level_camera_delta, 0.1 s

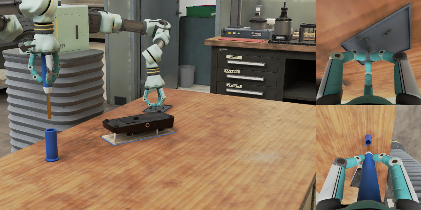R -357 297 1439, 0 100 1, -45 -1 89, 23, tips 0 -18 146, 17 9 146, -18 10 146. L -1 554 2057, 11 98 -13, 37 8 93, 12, tips 0 14 133, 12 -7 133, -12 -7 133. Base. Camera 576, 0 26 97, 100 0 0

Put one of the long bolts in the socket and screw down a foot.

R500499500500500500485t499525485i468484476m533481476 L501507499500500500501t500500500i500500500m500500500 B500500500
